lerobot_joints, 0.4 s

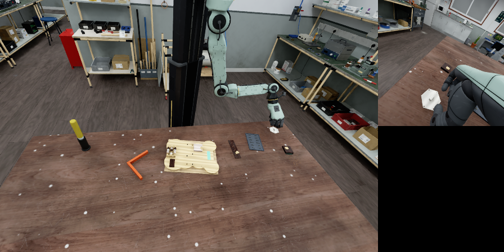R joints -42 9 94 -31 -86 80, 532 281 815, 7 18 -98, 80 -60 -5, 24, tips 22 24 130, 23 82 130, 8 52 90, -14 48 80. Torso joints 686. Base. Camera 687 -853 1592, -47 56 -68, 71 70 9
{"j1.pos": -42.4, "j2.pos": 8.9, "j3.pos": 93.8, "j4.pos": -31.2, "j5.pos": -86.2, "j6.pos": 80.5, "grip.pos": 21, "thumb_x.pos": 21.7, "thumb_y.pos": 23.9, "thumb_z.pos": 129.6, "index_x.pos": 22.8, "index_y.pos": 82.1, "index_z.pos": 130.1, "middle_x.pos": 7.9, "middle_y.pos": 52.5, "middle_z.pos": 89.7, "ring_x.pos": -13.6, "ring_y.pos": 48.3, "ring_z.pos": 79.9, "t1.pos": 685.6, "forward.pos": 0.0, "left.pos": 0.0, "turn_left.pos": 0.0}

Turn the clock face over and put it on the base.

{"j1.pos": -46.1, "j2.pos": 17.6, "j3.pos": 81.9, "j4.pos": -36.6, "j5.pos": -100.2, "j6.pos": 91.2, "grip.pos": 10, "thumb_x.pos": 22.9, "thumb_y.pos": 34.4, "thumb_z.pos": 126.7, "index_x.pos": 25.0, "index_y.pos": 70.1, "index_z.pos": 127.3, "middle_x.pos": 7.9, "middle_y.pos": 52.5, "middle_z.pos": 85.7, "ring_x.pos": -13.6, "ring_y.pos": 48.3, "ring_z.pos": 75.9, "t1.pos": 685.6, "forward.pos": 0.1, "left.pos": 0.0, "turn_left.pos": 0.0}
